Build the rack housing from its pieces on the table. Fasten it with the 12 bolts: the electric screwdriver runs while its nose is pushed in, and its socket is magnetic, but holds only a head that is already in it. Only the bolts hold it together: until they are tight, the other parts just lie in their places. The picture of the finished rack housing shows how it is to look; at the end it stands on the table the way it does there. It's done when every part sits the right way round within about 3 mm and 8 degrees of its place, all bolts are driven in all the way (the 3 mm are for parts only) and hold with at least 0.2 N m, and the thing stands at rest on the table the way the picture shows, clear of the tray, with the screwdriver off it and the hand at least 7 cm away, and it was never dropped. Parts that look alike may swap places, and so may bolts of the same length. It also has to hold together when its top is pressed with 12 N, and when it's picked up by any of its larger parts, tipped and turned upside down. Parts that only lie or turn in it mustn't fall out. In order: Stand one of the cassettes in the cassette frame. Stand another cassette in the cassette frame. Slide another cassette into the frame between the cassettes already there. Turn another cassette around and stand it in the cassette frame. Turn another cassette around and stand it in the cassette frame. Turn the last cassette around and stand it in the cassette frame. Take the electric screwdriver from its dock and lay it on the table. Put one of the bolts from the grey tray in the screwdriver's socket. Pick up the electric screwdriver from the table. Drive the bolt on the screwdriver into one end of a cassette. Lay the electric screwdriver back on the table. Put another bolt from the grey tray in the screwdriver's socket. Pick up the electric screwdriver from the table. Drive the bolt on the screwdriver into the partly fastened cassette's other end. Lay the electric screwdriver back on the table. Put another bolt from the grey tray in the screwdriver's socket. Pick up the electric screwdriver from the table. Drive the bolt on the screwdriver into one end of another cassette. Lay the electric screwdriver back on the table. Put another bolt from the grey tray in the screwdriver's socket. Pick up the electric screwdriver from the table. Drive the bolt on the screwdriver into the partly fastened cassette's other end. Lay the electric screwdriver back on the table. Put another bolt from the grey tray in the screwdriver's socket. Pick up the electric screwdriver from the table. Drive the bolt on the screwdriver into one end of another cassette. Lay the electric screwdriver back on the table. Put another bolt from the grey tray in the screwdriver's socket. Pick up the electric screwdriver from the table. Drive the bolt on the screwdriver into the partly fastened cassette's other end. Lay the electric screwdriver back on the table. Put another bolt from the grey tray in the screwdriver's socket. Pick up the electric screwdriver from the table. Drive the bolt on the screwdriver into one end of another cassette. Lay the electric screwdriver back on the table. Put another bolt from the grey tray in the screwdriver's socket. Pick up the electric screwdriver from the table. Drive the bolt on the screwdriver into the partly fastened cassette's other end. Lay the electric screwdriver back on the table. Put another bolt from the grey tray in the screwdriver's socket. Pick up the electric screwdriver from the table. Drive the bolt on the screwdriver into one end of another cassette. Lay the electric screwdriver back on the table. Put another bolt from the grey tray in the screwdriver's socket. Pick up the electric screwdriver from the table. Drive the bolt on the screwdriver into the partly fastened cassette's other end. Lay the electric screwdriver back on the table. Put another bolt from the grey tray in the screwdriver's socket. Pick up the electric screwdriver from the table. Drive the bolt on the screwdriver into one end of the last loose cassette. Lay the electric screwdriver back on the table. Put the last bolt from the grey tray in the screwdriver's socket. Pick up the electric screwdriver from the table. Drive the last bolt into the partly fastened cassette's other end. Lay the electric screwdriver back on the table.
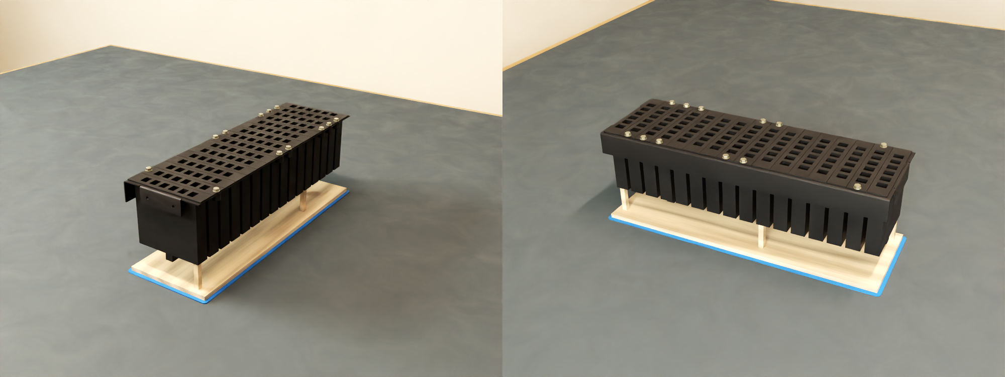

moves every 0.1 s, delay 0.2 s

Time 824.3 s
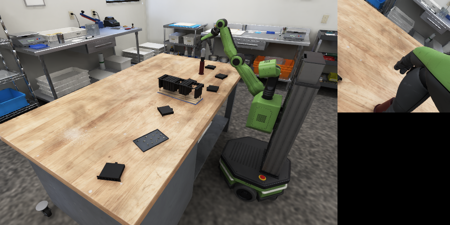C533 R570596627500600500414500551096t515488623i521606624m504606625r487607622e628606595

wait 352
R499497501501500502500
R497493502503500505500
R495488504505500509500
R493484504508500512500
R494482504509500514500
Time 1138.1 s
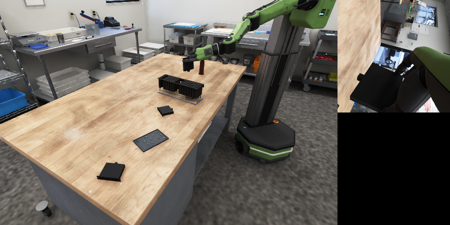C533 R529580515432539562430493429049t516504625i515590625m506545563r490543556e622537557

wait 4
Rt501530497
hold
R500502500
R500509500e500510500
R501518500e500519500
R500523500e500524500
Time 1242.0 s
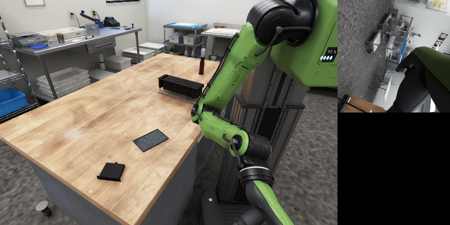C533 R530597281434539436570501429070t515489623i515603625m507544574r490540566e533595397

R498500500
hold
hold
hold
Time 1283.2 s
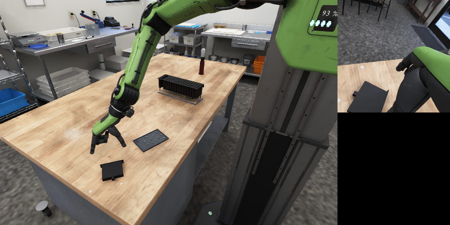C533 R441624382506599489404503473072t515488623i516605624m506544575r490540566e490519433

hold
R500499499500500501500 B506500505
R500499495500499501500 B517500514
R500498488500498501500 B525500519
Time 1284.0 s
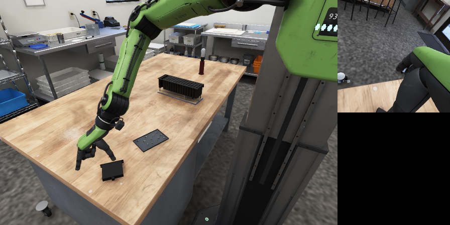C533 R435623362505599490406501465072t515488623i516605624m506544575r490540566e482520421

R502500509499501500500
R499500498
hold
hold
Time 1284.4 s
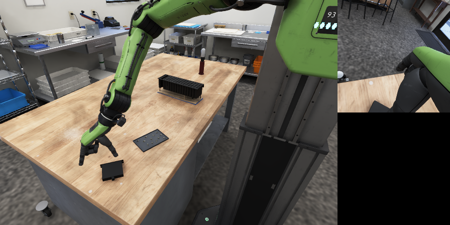C533 R436623368506599489405502468072t515488623i516605624m506544575r490540566e482520421

hold
hold
R500500502
R500500498500500500500
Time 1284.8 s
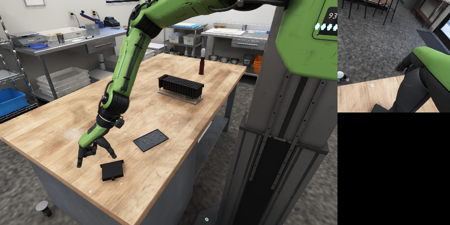C533 R435623367506599490405502468072t515488623i516605624m506544575r490540566e481519421

R500500498
hold
hold
hold
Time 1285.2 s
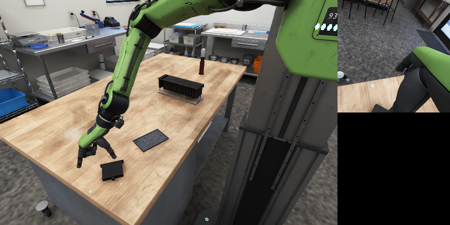C533 R435623366506599490405502468072t515488623i516605624m506544575r490540566e482519421

hold
hold
hold
hold
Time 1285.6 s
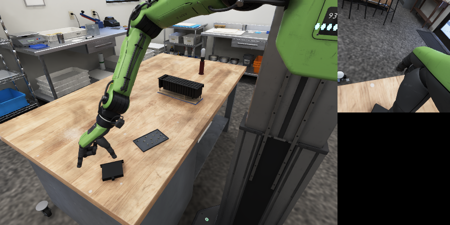C533 R435623367506599490405502468072t515488623i516605624m506544575r490540566e482520421

Rt500503501i500497501
R501504505500500499500
R502510513499501498500t500502501i500498501
R504518521497501497500
R506523526496502497500
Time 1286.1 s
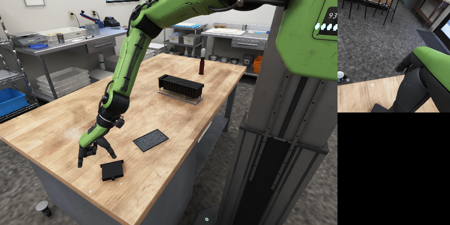C533 R435624367506599489405502468069t515490623i516603625m506544575r490540566e482520421

R507521526496502497500i500501499
R508516522496501497500
R507512516497501498500t500499500
R506508511
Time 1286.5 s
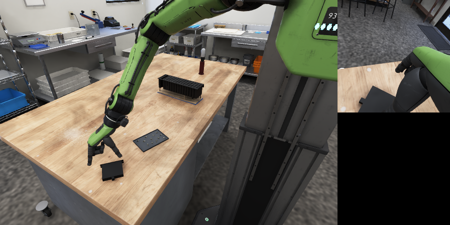C533 R438632377510598484405505470067t515490624i516601625m506544575r490540566e489527424

R504504506499500499500
hold
hold
hold
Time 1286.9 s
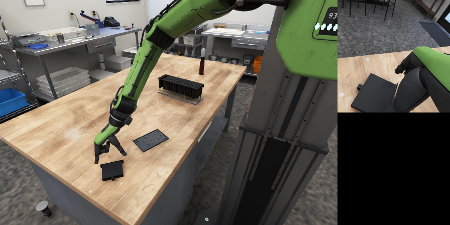C533 R440636382513597481405507470067t515489623i516599626m506544575r490540566e493529425

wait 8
R500500500
R500502500501501501500
R499506500502501502500
R500509499502500503500
R501512498502500503500
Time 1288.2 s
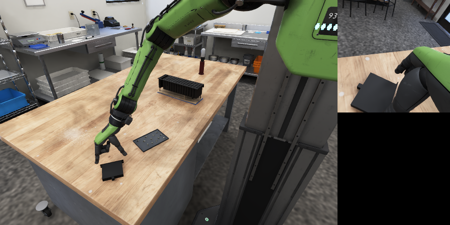C533 R440637383512597481405506471067t515489623i516599626m506544575r490540566e493530425

R501514499501501503500
R500515500500501502500
R500513500500500502500
R500511500500500502500
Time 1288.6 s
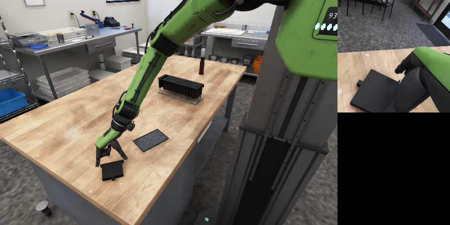C533 R440642382508598484404503471067t515489623i516599626m506544575r490540566e497536423

R500508500
R500505500
R500503500
hold
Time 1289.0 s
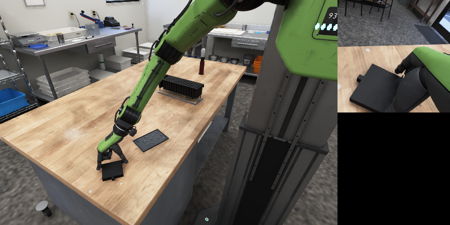C533 R440646383506598483404501472067t515489623i516599626m506544575r490540566e500542421

hold
R500500500
hold
Rt500509501i499496500
Rt500513501i499491500
Rt500512500
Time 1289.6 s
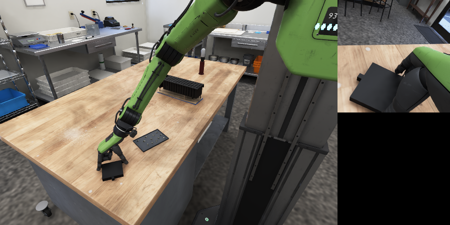C533 R440647383505598483404500472067t515489624i516599626m506544575r490540566e501543420

Rt500510499
Rt500501500i500505499
Rt500503501i500499501m500500498r500500498
Rt501505501i501492502m501500497r500500497
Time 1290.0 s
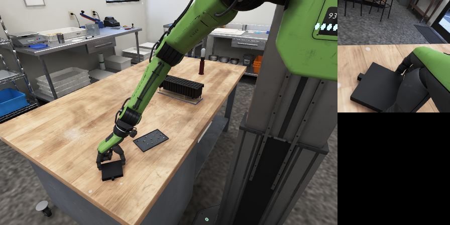C533 R440647383505598483404500472051t515502624i515592626m506544575r490540566e501543420

Rt501512501i501489501m501500497
Rt500511500m500500497r500500497
Ri500492500m500500497r500500497
Rm500500497
Rm500500497r500500497
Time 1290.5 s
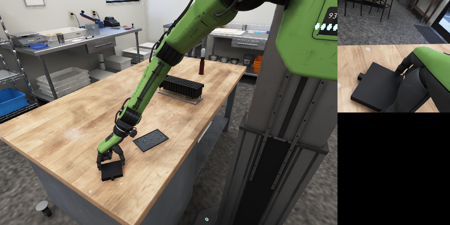C533 R440647383505598483404500472050t515503625i515592626m507544571r490541563e501543420

Rm500500497
Rt501512500i501488501m500500497r500501497
Rt501522499i501478500m500500497
Rt502529497i502471498m500501498
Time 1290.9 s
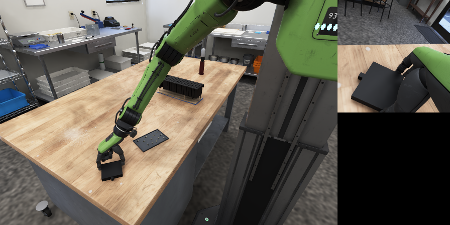C533 R440647383505598483404500472049t515504625i515593626m506544567r490541559e501543420

Ri502470498m500501498r499501499
Rt502530497
Rr500501499
Rr500501499
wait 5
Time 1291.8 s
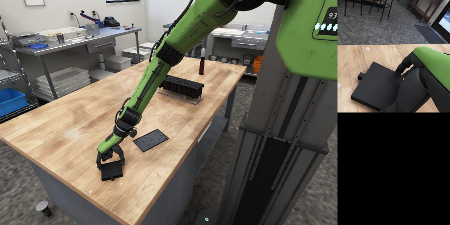C533 R440647383505598483404500472048t515505625i515591626m506545563r490543556e501543420

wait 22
R500499500t502530497
R499491500500500499500
R498481501501499498500
R490474494499495500500
R481472486498490502500
R472474480496485506500
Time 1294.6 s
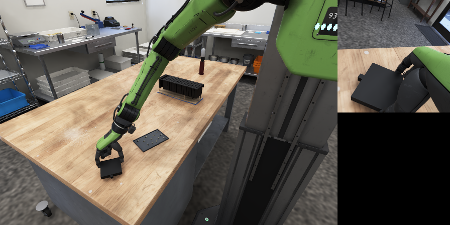C533 R439642383507598484404502470048t515505625i515591626m506545563r490543556e498539422

R467476479495482509500
R464475481494481512500
R465473483494481513500
R466471484495482514500
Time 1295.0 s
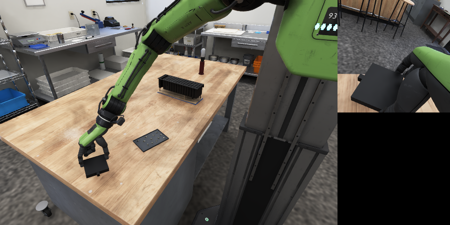C533 R427631374501598479414490449048t515505625i515591626m506545563r490543556e490532421

R468469485495483515500
R470467486495483515500
R473465488495484516500
R475463490495484516500
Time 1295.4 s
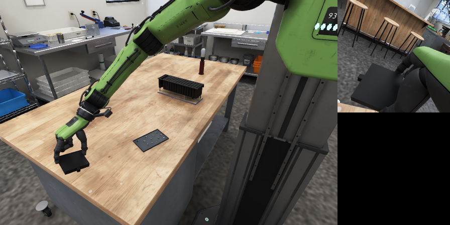C533 R412618368488595470435470430048t515505625i515591626m506545563r490543556e483532415

R477461492495485517500
R478460495495486518500
R482460498495486518500t503530497
R485459499495486518500
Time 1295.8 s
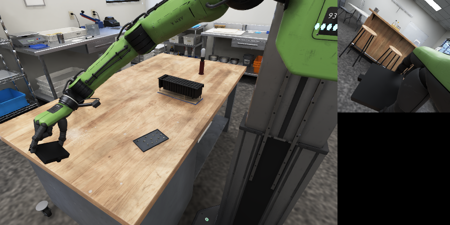C533 R400601363473588460463452420048t515505625i515591626m506545563r490543556e478530410

R487458499495487518500
R490461500495489517500i501471498
R492465502495491515500
R495474502496494511500t501530496
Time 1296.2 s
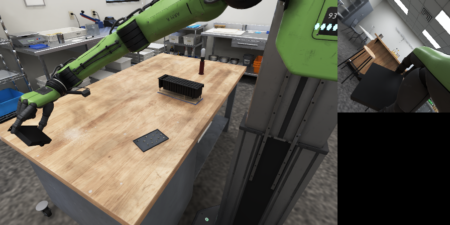C533 R393583363460575447494441420048t517505625i515591626m506545563r490543556e473527406

R497482501498496508500
R499491500499497504500
hold
Rt500530497
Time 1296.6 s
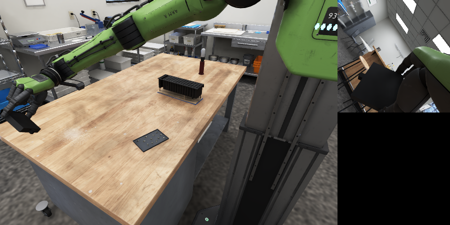C533 R391573363454566440511438423048t517505625i514591626m506545563r490543556e470525403

R501499500
hold
Ri503471498 B497500500
B488500500
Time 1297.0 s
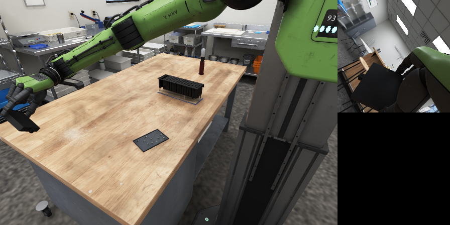C533 R391573363455566440511437423048t516505624i514591626m506545563r490543556e470525403

B474500499
R502499505500501501500 B460500495
R503498511 B449501493
R503498511499501500500 B442501493
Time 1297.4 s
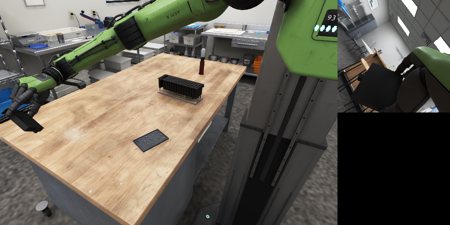C533 R394573366456566440512438423048t516505624i515591626m506545563r490543556e472525406

B440501495
R501499497 B442501497
R500499494 B448501497
R500500495 B457501498
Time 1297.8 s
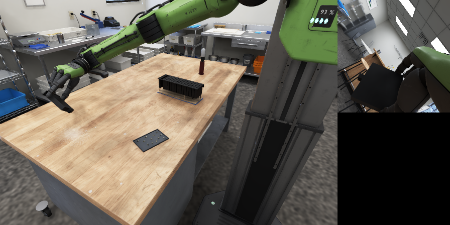C533 R407573392455566440511437423048t515504624i515591626m506545563r490543556e484525428

R500501496 B469501498
B484501499
B496501498
R498501498 B501501492
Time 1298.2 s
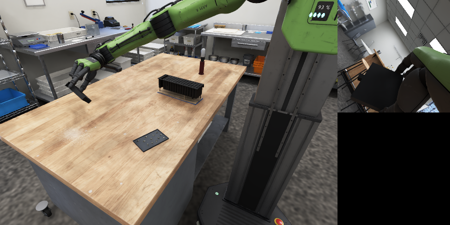C533 R416572407454565440511437423048t515504624i515591626m506545563r490543556e494525445

R499500506501501500500 B501501482
R501499522500502500500 B500501471
R503499532499504500500 B500501461
R505500533499504500500 B500501452
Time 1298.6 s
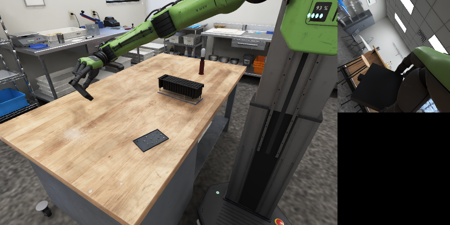C533 R415573416451566443507438422048t515505624i515591626m506545563r490543556e496525449

R505500528500504500500 B500501444
R506500524500504500500 B500501437
R508500522500504500500 B500501431
R509499520500503500500 B500501426
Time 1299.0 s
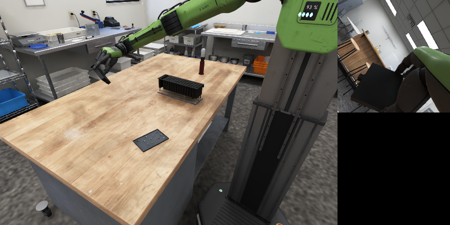C533 R424573458440566454490437423048t515504624i515591626m506545563r490543556e504526463

R509499516500503500500 B500501422
R508499511 B500501420
R506499506500501500500 B500501419
R503499503 B500501420
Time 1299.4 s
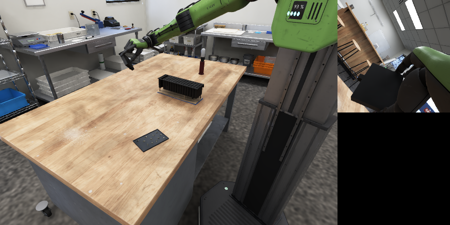C533 R447573506430566472469437428048t515504624i515591626m506545563r490543556e521527484

B500501422
R499500499 B500501425
R496500496 B500501429
R492500493500498500500 B500501434
